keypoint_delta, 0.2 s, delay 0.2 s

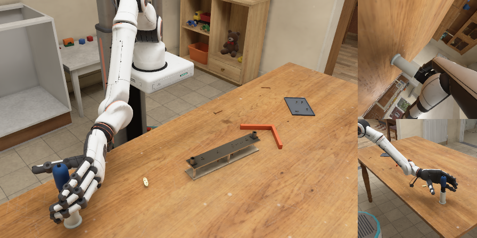R -317 595 572, -82 15 -55, 57 15 -81, 136, tips 21 -16 175, 30 148 177, 6 149 178, -17 150 173, -40 147 146. Base. Camera 717, 1 55 84, 100 -1 0

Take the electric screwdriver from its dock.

R477502482501501498502500499t500500500i500500500m500500500r500500500l500500500 B500500500
